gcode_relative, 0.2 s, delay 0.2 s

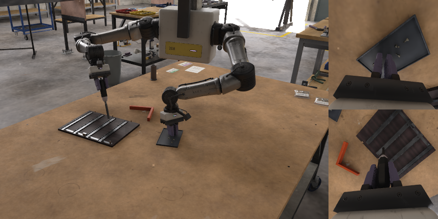R 480 -284 169, 31 36 -88, 76 -65 1, 27. L 516 97 18, 12 14 -98, 78 -63 0, 10. Base. Camera 1660 472 705, -85 -31 -43, -35 94 2

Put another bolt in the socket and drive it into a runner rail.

T1 G91 G1 X-0.3 Y-0.3 Z4.8 A0.2 B-0.2 C-0.1 S0.0
